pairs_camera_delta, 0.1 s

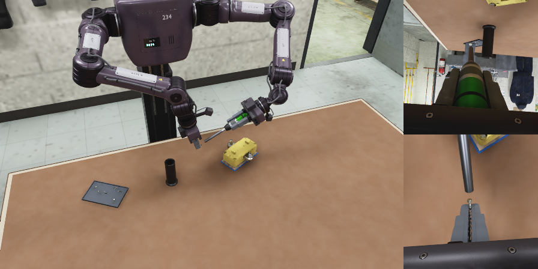R -19 42 1293, 24 68 69, 31 62 -72, 2. L 119 -41 1280, -85 52 7, 31 62 -72, 29. Base. Camera 1736, -1 -76 -65

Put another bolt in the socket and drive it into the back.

R: position x=+0 y=+0 z=+0 grip=-2 | L: position x=-1 y=+1 z=+1 rotation rx=+0.0 ry=+0.0 rz=+0.0 grip=-29 | base forward=+0 left=+0 turn_left=+0.0
